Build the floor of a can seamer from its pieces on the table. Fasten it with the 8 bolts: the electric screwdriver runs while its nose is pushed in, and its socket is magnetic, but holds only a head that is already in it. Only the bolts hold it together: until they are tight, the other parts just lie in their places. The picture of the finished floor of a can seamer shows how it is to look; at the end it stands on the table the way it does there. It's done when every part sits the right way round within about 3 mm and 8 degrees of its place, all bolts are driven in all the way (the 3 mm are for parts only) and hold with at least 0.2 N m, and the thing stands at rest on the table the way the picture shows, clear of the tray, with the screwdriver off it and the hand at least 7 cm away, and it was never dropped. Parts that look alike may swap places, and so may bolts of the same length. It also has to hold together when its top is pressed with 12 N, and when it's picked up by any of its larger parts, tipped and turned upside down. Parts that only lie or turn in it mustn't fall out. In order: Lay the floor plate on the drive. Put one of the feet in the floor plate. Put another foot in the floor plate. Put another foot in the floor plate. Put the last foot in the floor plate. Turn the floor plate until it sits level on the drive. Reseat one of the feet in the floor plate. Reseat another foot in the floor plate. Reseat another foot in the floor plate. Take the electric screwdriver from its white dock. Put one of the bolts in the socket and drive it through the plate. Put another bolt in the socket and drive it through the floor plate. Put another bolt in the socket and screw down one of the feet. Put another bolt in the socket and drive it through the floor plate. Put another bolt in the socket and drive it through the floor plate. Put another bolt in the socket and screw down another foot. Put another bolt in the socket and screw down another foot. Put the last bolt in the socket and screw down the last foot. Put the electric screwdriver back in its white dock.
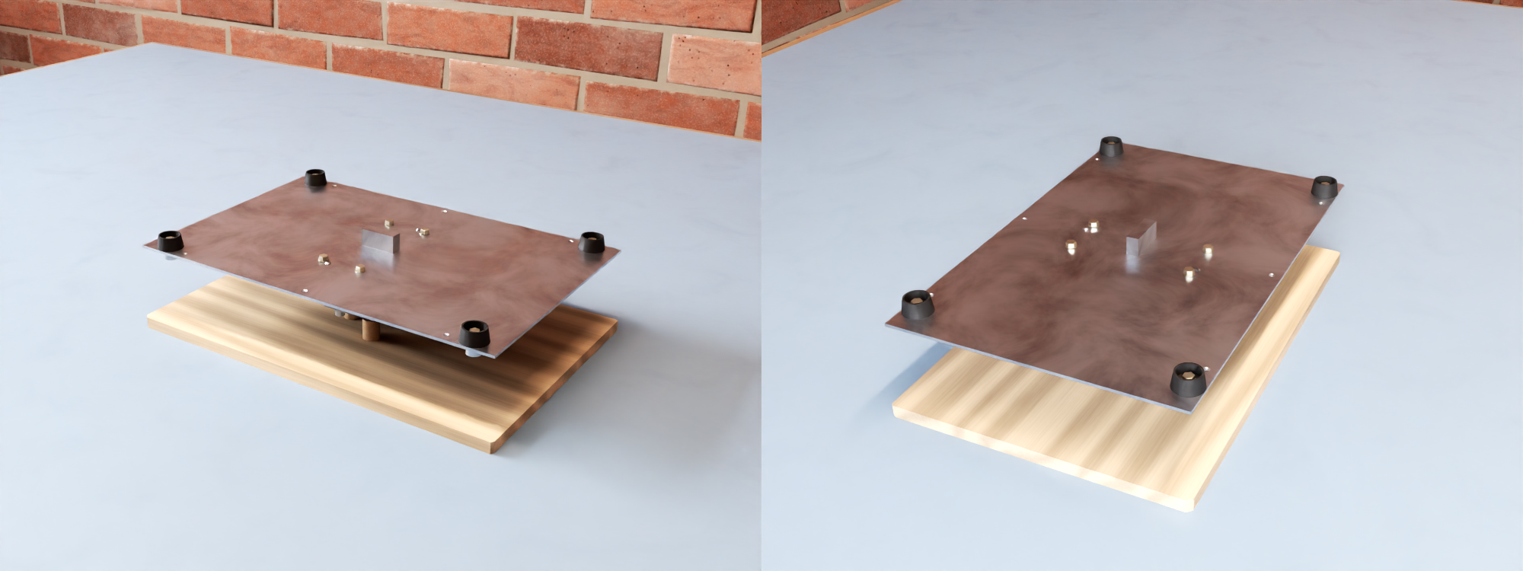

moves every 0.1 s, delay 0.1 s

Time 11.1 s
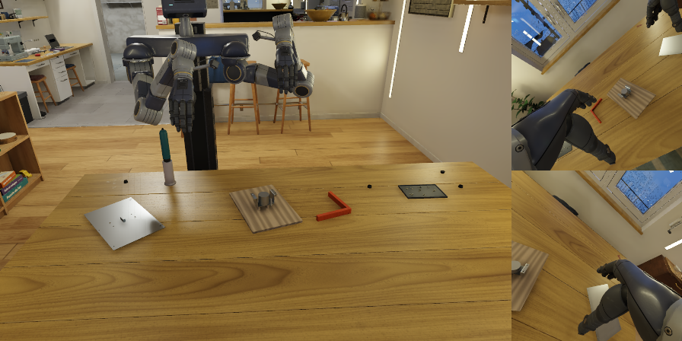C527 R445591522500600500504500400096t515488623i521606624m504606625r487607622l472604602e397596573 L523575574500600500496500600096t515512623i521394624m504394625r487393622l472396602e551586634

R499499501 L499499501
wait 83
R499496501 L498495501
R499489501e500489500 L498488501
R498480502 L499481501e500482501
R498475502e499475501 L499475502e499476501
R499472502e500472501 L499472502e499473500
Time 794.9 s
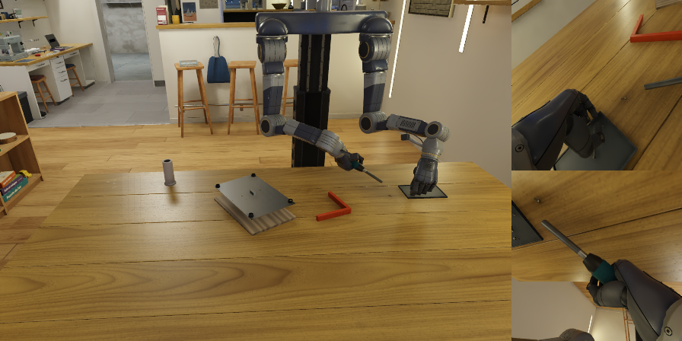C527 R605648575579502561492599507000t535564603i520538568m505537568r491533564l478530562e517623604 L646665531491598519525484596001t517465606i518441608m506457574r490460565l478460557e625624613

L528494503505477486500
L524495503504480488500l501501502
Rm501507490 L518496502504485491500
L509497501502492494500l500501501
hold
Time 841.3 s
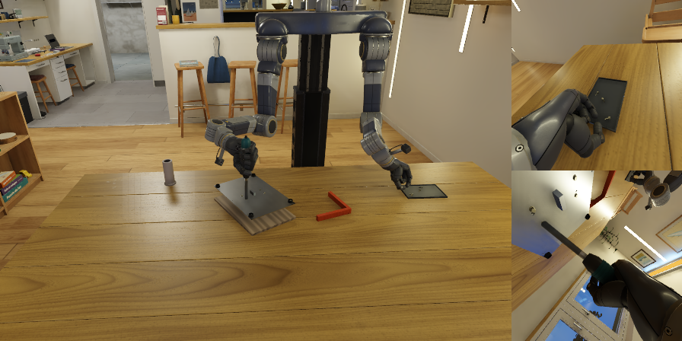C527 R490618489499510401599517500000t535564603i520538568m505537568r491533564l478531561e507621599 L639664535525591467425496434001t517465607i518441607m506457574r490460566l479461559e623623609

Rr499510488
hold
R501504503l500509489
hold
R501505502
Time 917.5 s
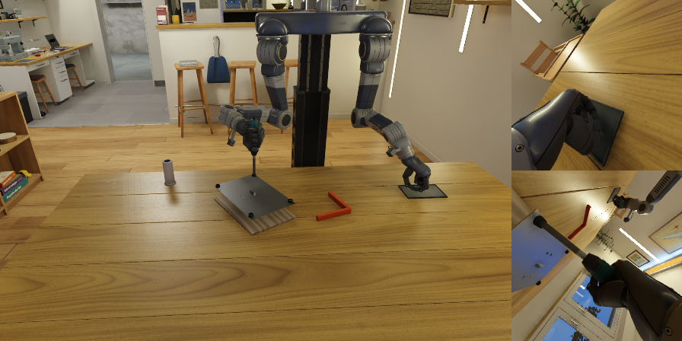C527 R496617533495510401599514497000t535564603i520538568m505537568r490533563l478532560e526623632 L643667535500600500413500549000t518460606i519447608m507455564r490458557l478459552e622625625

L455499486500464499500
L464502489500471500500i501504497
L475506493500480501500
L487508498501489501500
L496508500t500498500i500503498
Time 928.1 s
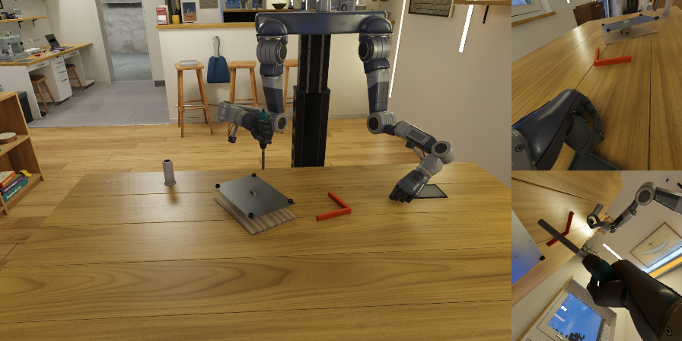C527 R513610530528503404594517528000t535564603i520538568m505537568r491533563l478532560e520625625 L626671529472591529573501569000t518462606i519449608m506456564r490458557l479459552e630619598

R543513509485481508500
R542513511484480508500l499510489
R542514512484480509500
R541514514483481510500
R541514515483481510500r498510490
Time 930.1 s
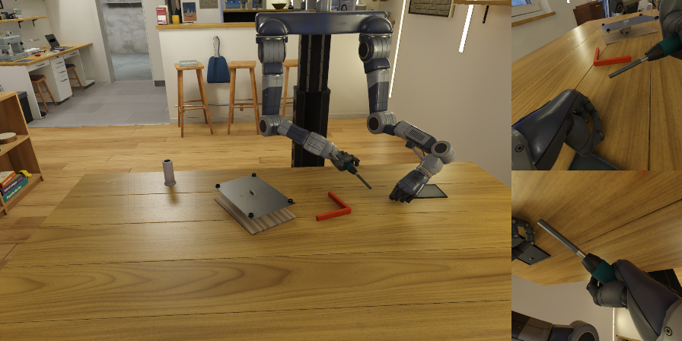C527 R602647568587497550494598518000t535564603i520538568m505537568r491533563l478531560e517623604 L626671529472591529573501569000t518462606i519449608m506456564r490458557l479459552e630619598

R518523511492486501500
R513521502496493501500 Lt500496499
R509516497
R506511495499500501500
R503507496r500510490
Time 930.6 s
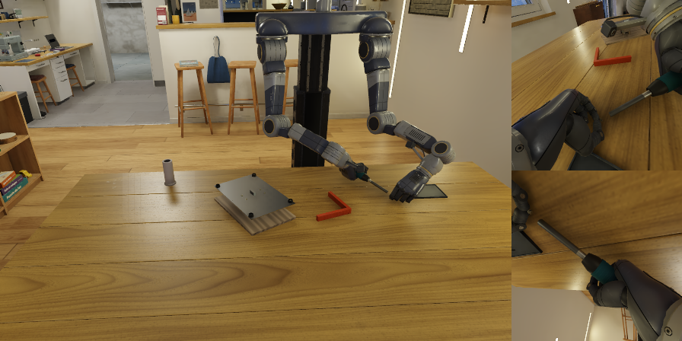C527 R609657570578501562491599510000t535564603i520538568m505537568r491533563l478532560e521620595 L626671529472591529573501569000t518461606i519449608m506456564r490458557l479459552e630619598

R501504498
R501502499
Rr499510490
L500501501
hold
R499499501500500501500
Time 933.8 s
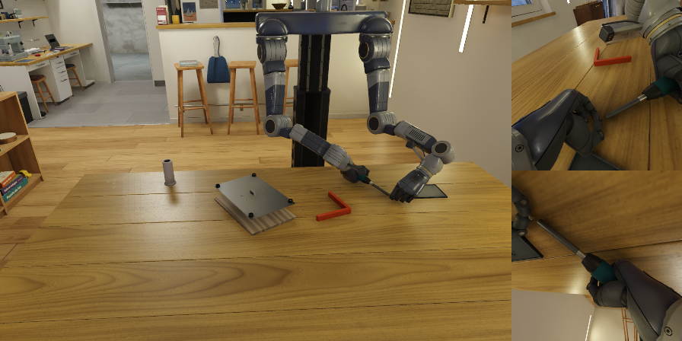C527 R610659569578502562491599509000t535564603i520538568m505537568r490533563l478532560e521620594 L626671529472591529573501569000t518461606i520449608m506456564r490458557l479459552e630619598

R505499497r500510491 Lt501482489i503516488m500499500r500499500l500500499
R503499498 Lt502482489m500499499r500499499
R501500498 Li504517487r500499498
R501500498 Lm500500499
R502500499 Lm500500499
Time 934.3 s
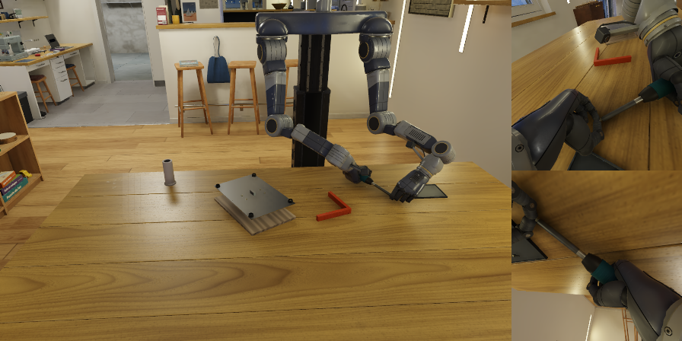C527 R612659568578502562491599509000t535564603i520538568m505537568r491533563l478532560e523619592 L626671529472591529573501569000t518461606i519449608m506455564r490457557l478459551e630619598

R502501498
R503501497r499510491 L499501502
R505501496
R504501497m501506490
R502501498l500510489
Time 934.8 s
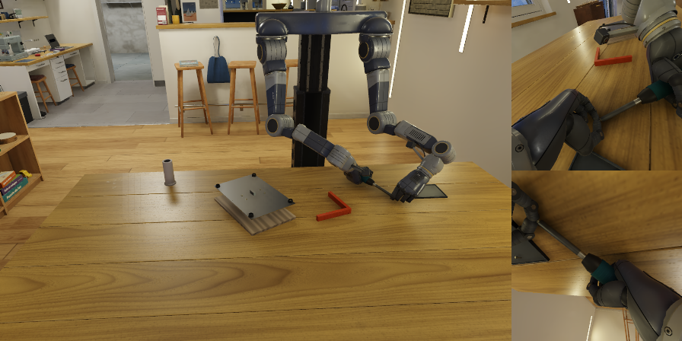C527 R614659567579502561491599508000t535564603i520538568m505537568r491533563l478532560e524618591 L626671528472592529573501569000t517461606i519448608m506455563r490457556l478459551e630619598

hold
Ri500506490 L498502504
R499499501r498510490 L498501504
R497498503m500506490 L498502504
R496498503
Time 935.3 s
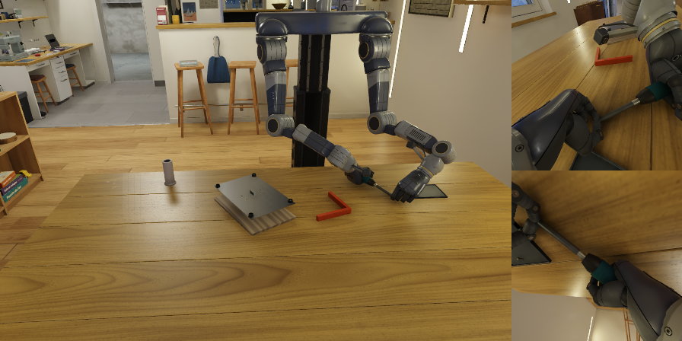C527 R613659566579502561491599508000t535564603i520538568m506537568r491533563l478532560e523619592 L626670528472592529573501569000t517460606i519448608m506455563r490457556l478459551e630619598

hold
R497499502
R498499502
hold
R499499502500500501500i501506490 L499502502
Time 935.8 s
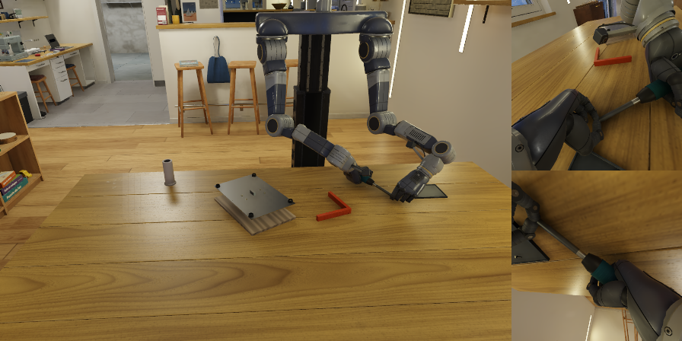C527 R613659567578502562491599508000t535564603i520538568m506537568r490533563l478532560e523618591 L626671529472591529573501569000t517460606i519448608m506455563r490457556l478459551e630619598

Rr499510491
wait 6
Rm500506490l499510488
hold
Rr500510490
hold
hold
Ri501506490
hold
hold
Rr499510490
hold
hold
Rr498510491
Rm499506490
hold
hold
hold
hold
Rm500506490
hold
hold
hold
Rm501506490
hold
Rr499510490
hold
hold
hold
hold
hold
Rl500510488
hold
Rm500506490
hold
hold
Rr500510491
hold
hold
Rr499510491
Rm499506490
hold
hold
Rl499510489
hold
L499501502
Rr498510491
Rm500506489 L499502502
hold
L499501501
L499502502
Rm501506490
hold
hold
hold
Rr499510490
hold
hold
Rl499510488
hold
Lt501491495i502509494
Lt500501500i500501500
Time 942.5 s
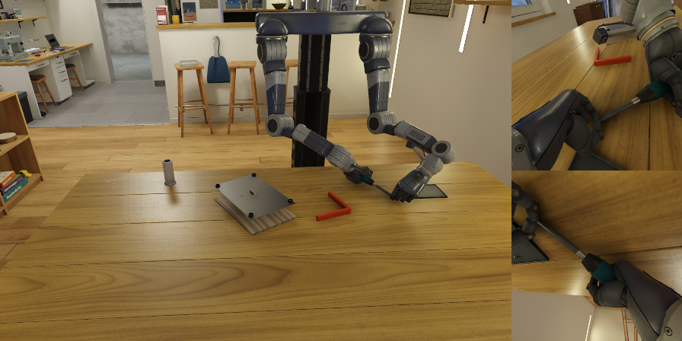C527 R613659567578502562491599508000t535564603i520538568m506537568r491533563l478532560e523618591 L626671529472591529573501569000t517460606i519448608m506455563r490457556l478459551e630619598

Rm500506489 Lt500502500i500499500
Lt500503500i500497500
Lt500504500i500495500
Lt500507502i499491500m500500502r500501502l500501501
Lt499508503i498491501m500501507r500500504l501503503
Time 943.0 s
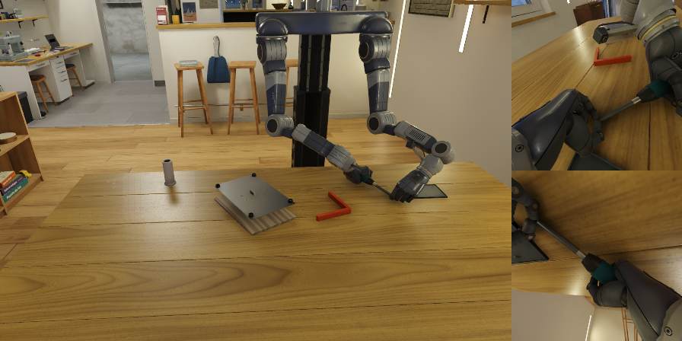C527 R613659567578502562491599508000t535564603i520538568m506537567r491533563l478532560e523619592 L626671529472591529573501569000t518463605i519445607m506455563r490457557l478459551e630619598

Rl500510488 L499501501t499507502i498492501m500502507r500502506l501502505
Rr500510491 L499497501i499496501m500501508r500501503
L499491502t499501500i500501500m500500506r500502506l500500506
R498498502m499506490 L500485502500496500500t500492497i501508497m500500502r500501503l500500502
R495494506r499510491 L500485502500487500500t502485493i503514493m500500497r500500499l500499499
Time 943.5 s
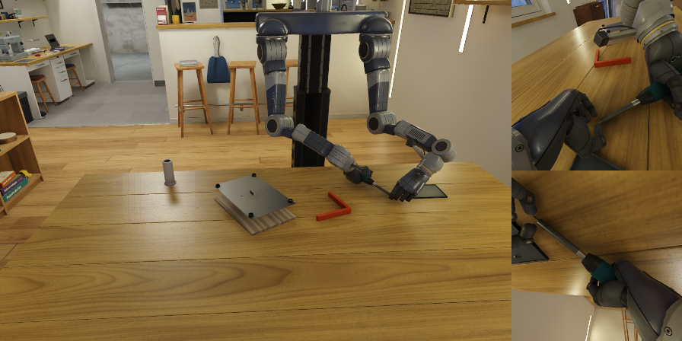C527 R612659567578502562491599508000t535564603i520538568m505537568r491533563l478532560e523619592 L626667529471591528571501570004t517467606i518440607m507456573r490460565l479461558e629620599

R493486507501501500500 L500489502499477500500t502483491i503515491m500500497r500500497l501499497
R493477505 L500495503499469501500t502490495i502509495m500500497r500500497
R490472495504505499500m500506490 L500498504499464501500t499506503i498493505m500500504r500501503l500501503
R484471480511512498500l499510489 L500500504500462500500r500500504l500501503
R479474470515517497500 L500500503500462500500t499506503r500500504
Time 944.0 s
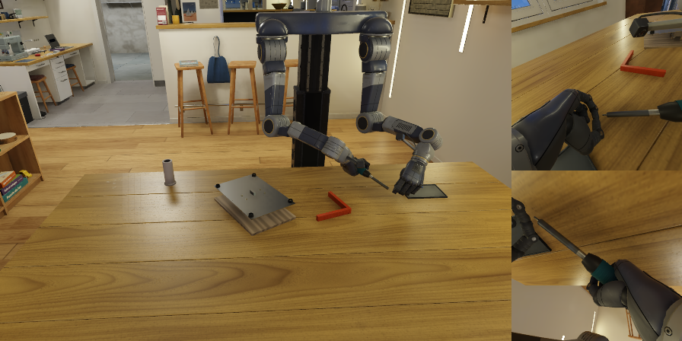C527 R607647565584496554493598518000t535564603i520538568m505537568r491533563l478532560e519620596 L626665529460591507521502598000t518462604i520443607m507457573r490460564l479461558e621625620

R476476467516518496500 L500500503499462500500l500500501
R476478467516517496500 L500500504499463500500t500501501
R476480468515517497500r498510491 L500500504499464500500
R476482470513516498500 L500500504500466500500
R476482472512515498500m501506490 L499500504500467500500
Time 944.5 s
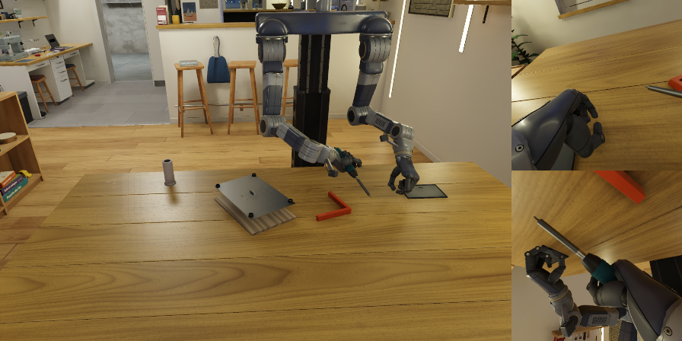C527 R595635545596479520510589545000t535564603i520538568m505537568r490533563l478532560e516621596 L627665530465591480455502589002t518465606i518441608m507456574r490460566l479461559e619623641

R476483474512514497500 L500499504499468499500
R475483474511514497500 L502499504499468499500
R475484474511515498500l500510489 L503500505500467500500
R473483472511515498500 L505500506500465500500
R471483470512515498500m500506490r499510491 L508499507499462499500
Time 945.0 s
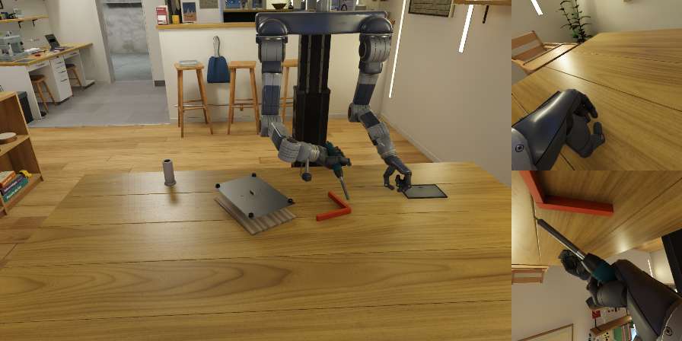C527 R581626529596473488529576559000t535564603i520538568m506537568r490533563l478532560e513621596 L628665531483591463412503547002t518465606i518441608m507456574r490460566l479461559e620623642

R469483470512516498500 L512499509499461499500
R469484470511516498500 L515500512500461499500
R468485470510515498500 L519501515501461499500
R467485471510515498500e498496492 L524500518501462500500
R466485472511515498500 L530500521501463500500
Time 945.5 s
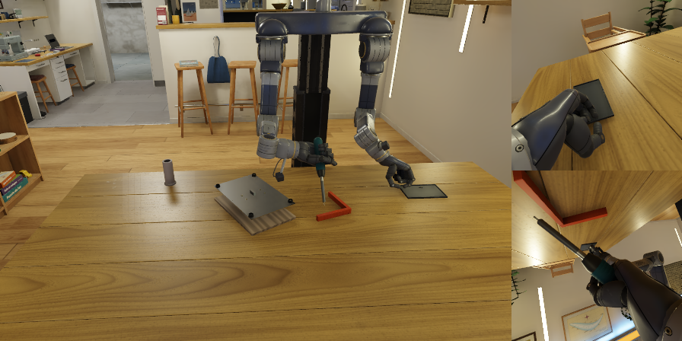C527 R563618511586475456549561562000t535564603i520538568m506537568r491533563l478532560e511619593 L638665538513591460403504477002t518465606i518441608m507456574r490460566l479461559e623625628

R466485472510515498500 L535500525501464500500
R465486472509515498500 L532500524501470500500
R465488472509514498500l499510489 L525501518501479500500
R465489472509514498500 L515501510501488501500
R464490473509515498500 L506500505
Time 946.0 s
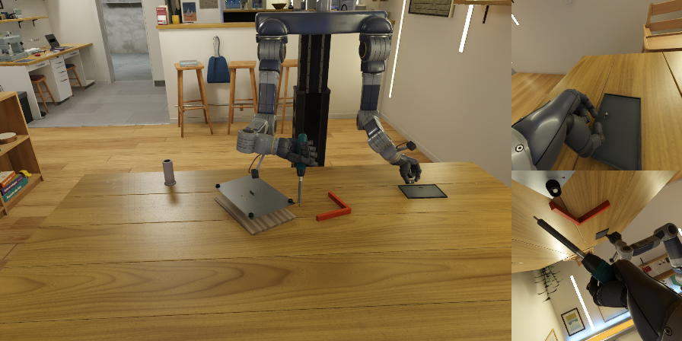C527 R543612494570482431568547556000t535564603i520538568m506537567r491533563l478532560e507616588 L653665548530591471424504436002t518465606i518441608m507456574r490460566l479461559e623625622

R463490474509515497500 L501499502500499500500
R463490475508514497500
R462491475508514497500
R462492475508515497500e494491487 L500500501
R462493475509516497500
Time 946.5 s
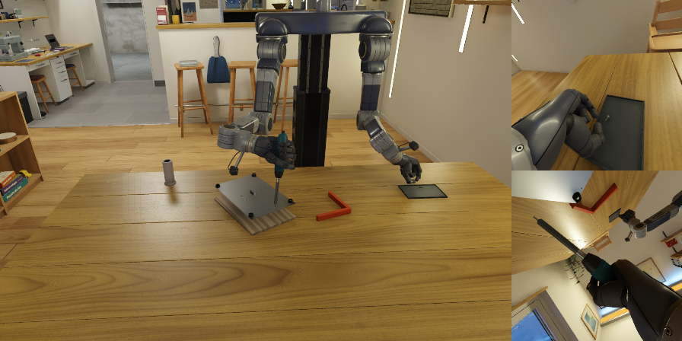C527 R521608478547490412584534542000t535564603i520538568m506537567r491533563l478532560e503612582 L653665548530591471424504435002t518465606i518441608m507456574r490460566l479461559e623625622

R462493476509516496500
R460494477509517495500
R459495478510519494500m499506490
R466499483510519493500
R475506490509517493500
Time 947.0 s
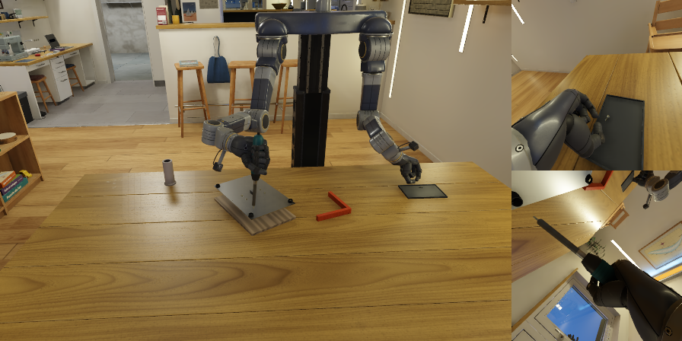C527 R499607465516504401597519517000t535564603i520538568m505537567r491533563l478532560e499608577 L653665548530591471424504435002t518465606i518441608m507456574r490460566l479461559e623625622

R487509496507512495500m500506490
R496507499
R500504501r500510491
hold
hold
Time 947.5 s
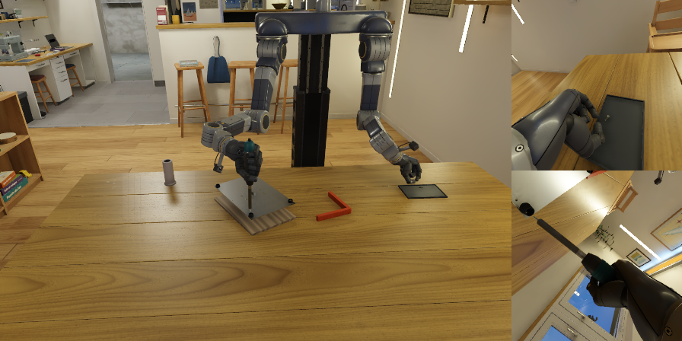C527 R494611464506509401599514507000t535564603i520538568m505537567r491533563l478532560e499609579 L653665548530591471424504435002t518465606i518441608m507456574r490460566l479461559e623625622

R501499501501500500500
Rr499510491
hold
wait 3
Rm501506490r498510491
hold
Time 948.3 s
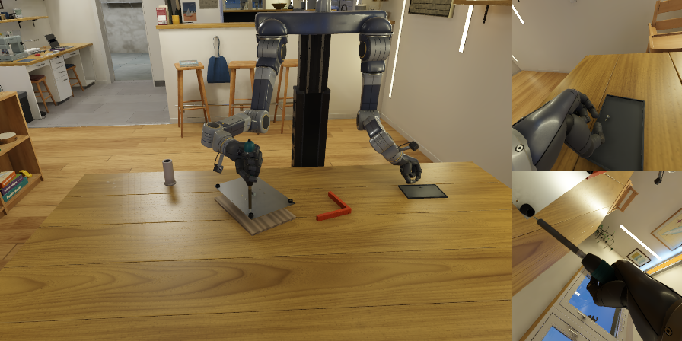C527 R495611463506509401599514507000t535564603i520538568m506537567r491533563l478532560e499609579 L653665548530591471424504435002t518465606i518441608m507456574r490460566l479461559e623625622

hold
hold
hold
Rm500506490
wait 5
Rl500510489
Rr499510491
hold
hold
hold
hold
Rm499506490
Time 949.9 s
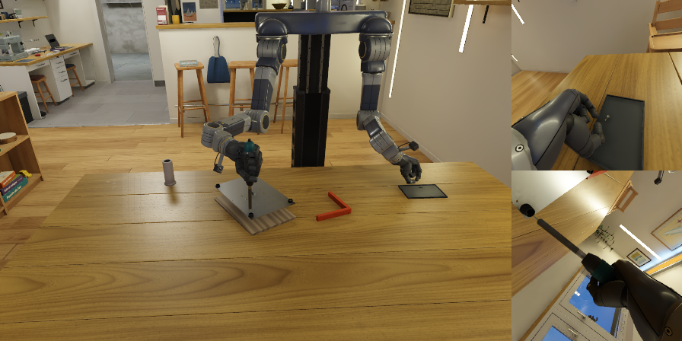C527 R495611463506509401599514507000t535564603i520538568m506537567r491533563l478532560e499609579 L653665548530591471424504435002t518465606i518441608m507456574r490460566l479461559e623625622

hold
hold
hold
Rl499510489
hold
Rm500506490
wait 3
Rm501506491
hold
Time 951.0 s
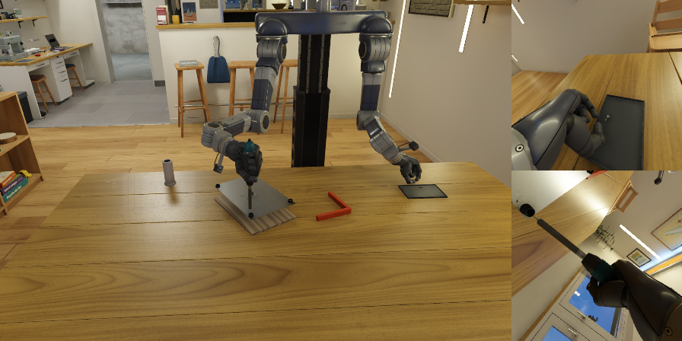C527 R495611463506509401599514507000t535564603i520538568m506537568r491533563l478532560e499609579 L653665548530591471424504435002t518465606i518441608m507456574r490460566l479461559e623625622

hold
hold
hold
hold
hold
Rm500506490
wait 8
Rm499506490
hold
hold
Rm500506490
hold
Rr500510491
hold
hold
R501500501
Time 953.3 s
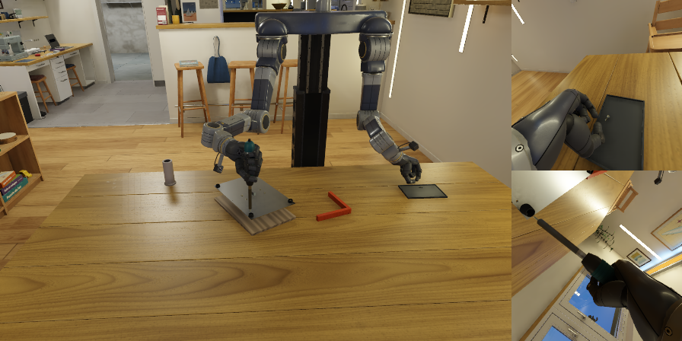C527 R495611463506509401599514507000t535564603i520538568m505537568r491533563l478532560e499609579 L653665548530591471424504435002t518465606i518441608m507456574r490460566l479461559e623625622

R502503501r499510491
R502506501
R502505502
R501504502
R500503501r498510491
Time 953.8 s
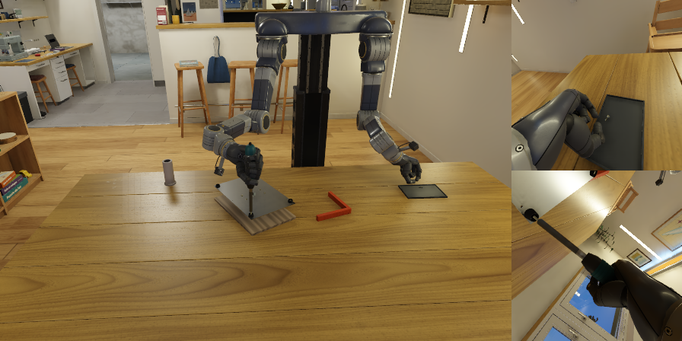C527 R495614464506509401599514507000t535564603i520538568m505537568r491533563l478532560e500610579 L653665548530591471424504435002t518465606i518441608m507456574r490460566l479461559e623625622

R500503501m501506490
hold
hold
Rm500506490
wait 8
R501499501
R501500501r499510491
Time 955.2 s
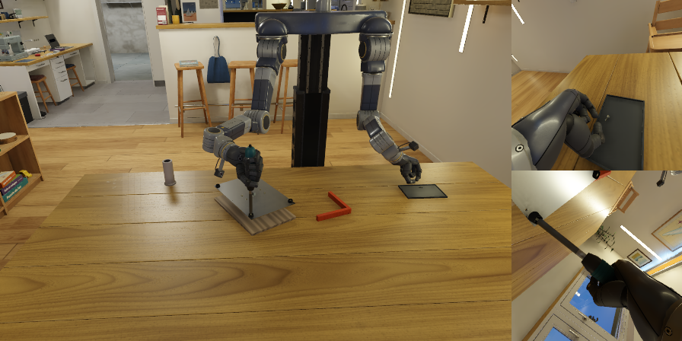C527 R495615463506509401599514507000t535564603i520538568m506537568r490533563l478532560e500610579 L653665548530591471424504435002t518465606i518441608m507456574r490460566l479461559e623625622

R501502501
hold
hold
hold
Ri500506489
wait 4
Rm499506490
Rl500511490
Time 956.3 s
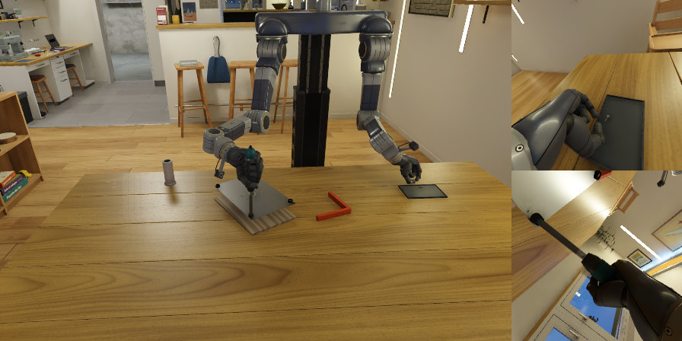C527 R495616463506509401599514507000t535564603i520538568m506537568r491533563l478532560e500610579 L653665548530591471424504435002t518465606i518441608m507456574r490460566l479461559e623625622

R500500502
R500501502i501506489
R500502503
R500503503m500506489
R500504503l499510489
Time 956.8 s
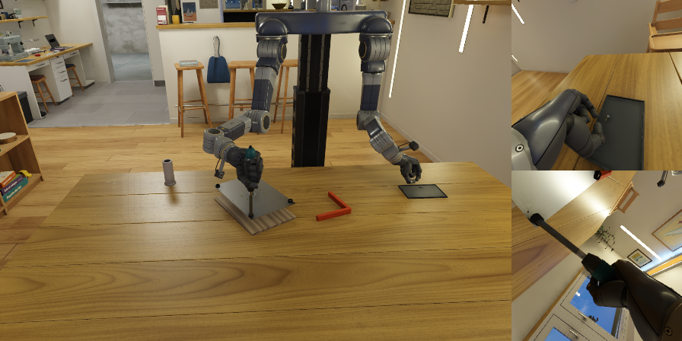C527 R495616464506509401599514507000t535564603i520538568m505537568r491533563l478532560e500610579 L653665548530591471424504435002t518465606i518441608m507456574r490460566l479461559e623625622

R501505502m501506489
hold
hold
R500504503
hold
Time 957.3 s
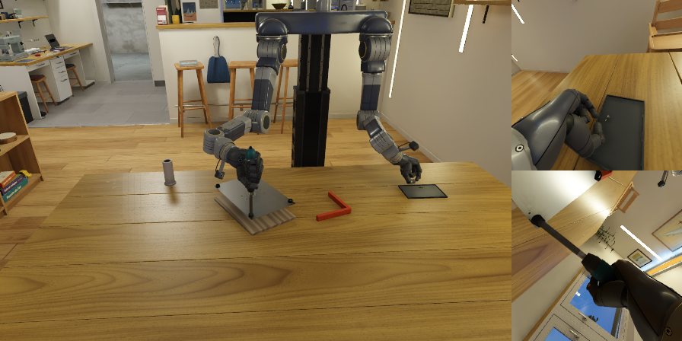C527 R495616464506509401599514507000t535564603i520538568m506537568r491533563l478532560e500610579 L653665548530591471424504435002t518465606i518441608m507456574r490460566l479461559e623625622

Ri501506489r500510491
hold
R501504502
R501501501
R501498500
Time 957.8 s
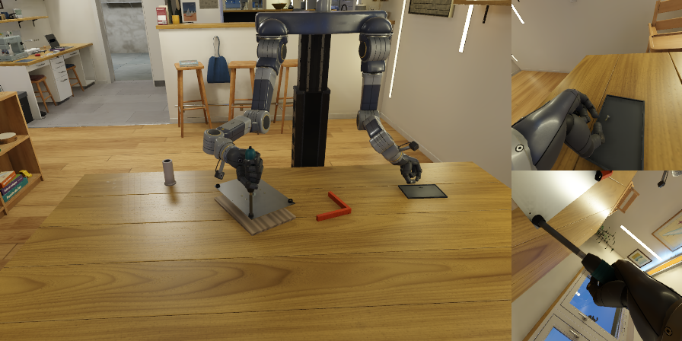C527 R495617464506509401599514507000t535564603i520538568m506537568r491533563l478532560e500610579 L653665548530591471424504435002t518465606i518441608m507456574r490460566l479461559e623625622

hold
hold
Rr499510491l499510488
hold
Ri502506490
Rr498510491
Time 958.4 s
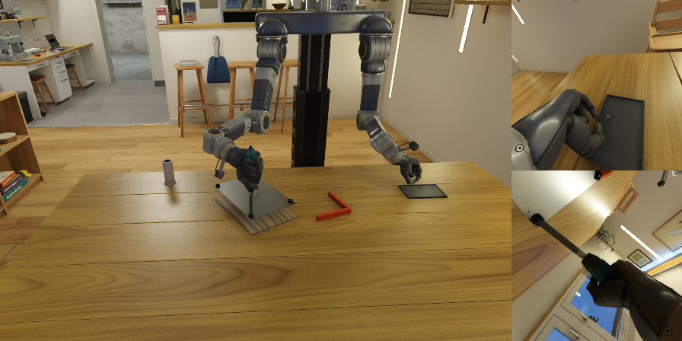C527 R495616463506509401599514507000t535564603i520538568m506537567r490533563l478532560e500610579 L653665548530591471424504435002t518465606i518441608m507456574r490460566l479461559e623625622

hold
Rm500506490
Ri501506490
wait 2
R500500502
R500502503i500506490
R500503503
R500504503
hold
R501504502
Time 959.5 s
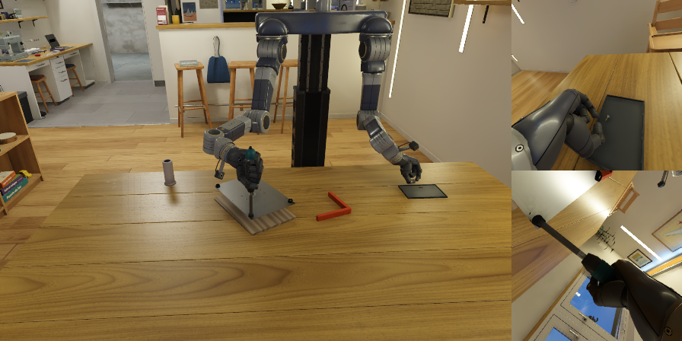C527 R495617464506509401599514507000t535564603i520538568m505537568r490533563l478532560e500610579 L653665548530591471424504435002t518465606i518441608m507456574r490460566l479461559e623625622

Rl500510489
hold
Rr500510491
hold
hold
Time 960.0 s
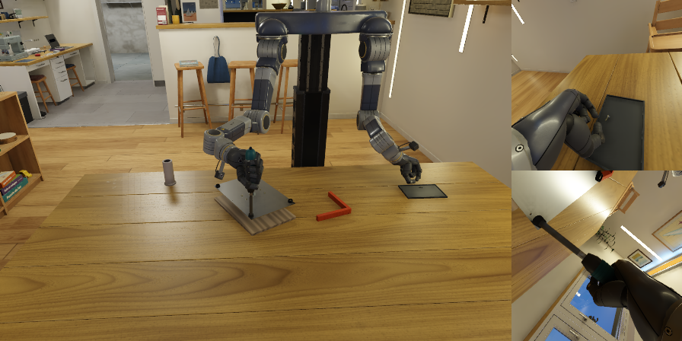C527 R495617464506509401599514507000t535564603i520538568m505537567r491533563l478532560e500610579 L653665548530591471424504435002t518465606i518441608m507456574r490460566l479461559e623625622

Ri501506489
hold
hold
hold
R500503502
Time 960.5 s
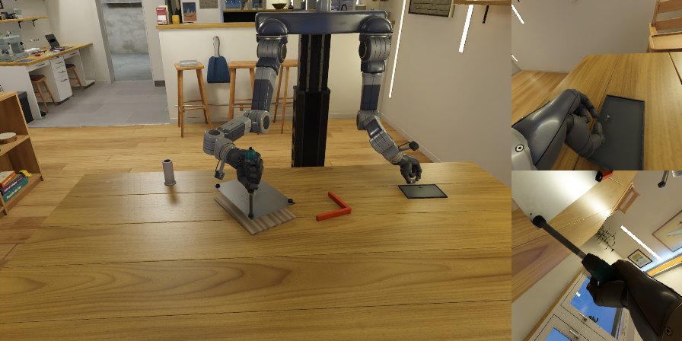C527 R495617464506509401599514507000t535564603i520538568m505537567r491533563l478532560e500610579 L653665548530591471424504435002t518465606i518441608m507456574r490460566l479461559e623625622

Rr499510491
R500503503
hold
hold
R501503502
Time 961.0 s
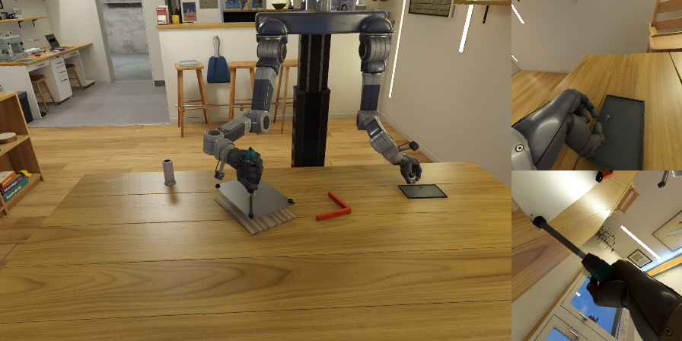C527 R495617464506509401599514507000t535564603i520538568m505537567r491533563l478532560e500610580 L653665548530591471424504435002t518465606i518441608m507456574r490460566l479461559e623625622

Rr498510490
R501503502
hold
Rr499510491
R500503503
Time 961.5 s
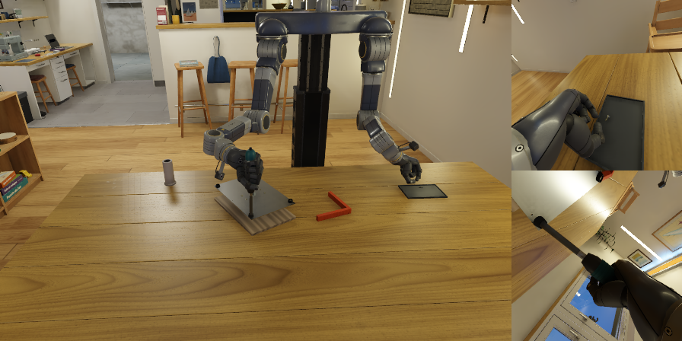C527 R495617464506509401599514507000t535564603i520538568m505537567r490533562l478532560e500610579 L653665548530591471424504435002t518465606i518441608m507456574r490460566l479461559e623625622

hold
R501504502l499510489
Ri502506489
hold
hold
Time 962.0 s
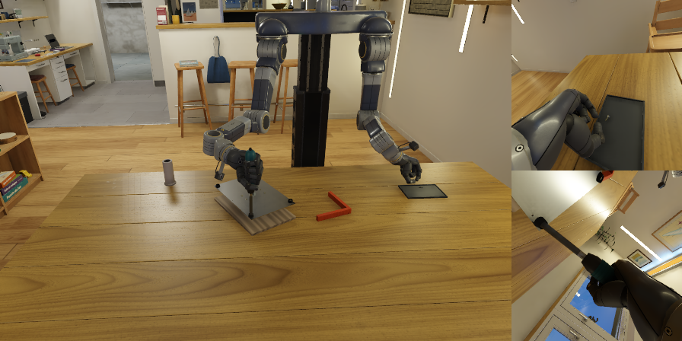C527 R495618464506509401599514508000t535564603i520538568m505537568r490533563l478532560e500610579 L653665548530591471424504435002t518465606i518441608m507456574r490460566l479461559e623625622

hold
hold
Ri501506489
hold
R500504503
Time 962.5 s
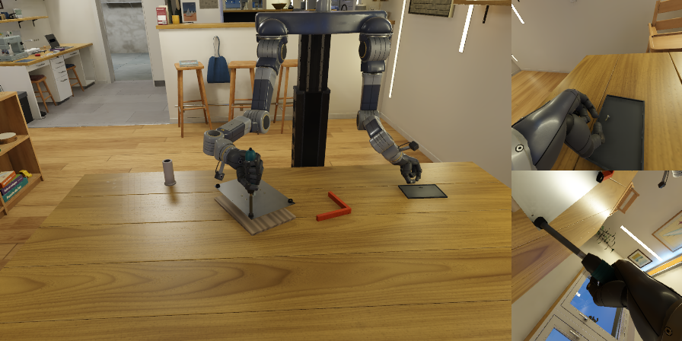C527 R495618464506509401599514507000t535564603i520538568m505537568r490533563l478532560e500610579 L653665548530591471424504435002t518465606i518441608m507456574r490460566l479461559e623625622

hold
hold
R501504502
Ri500506489
hold
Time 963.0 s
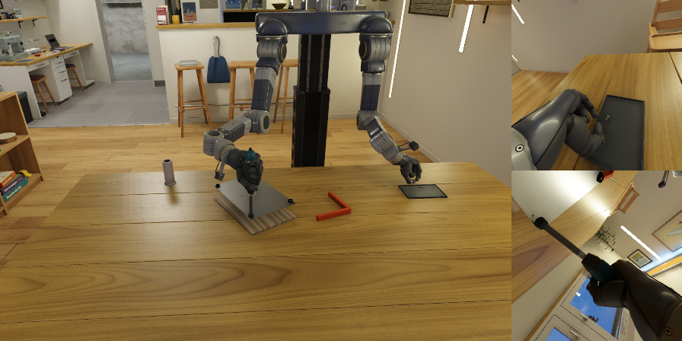C527 R495618464506509401599514507000t535564603i520538568m505537568r490533563l478532560e500610579 L653665548530591471424504435002t518465606i518441608m507456574r490460566l479461559e623625622

R501504503
hold
Rr500510491l500510488
hold
hold
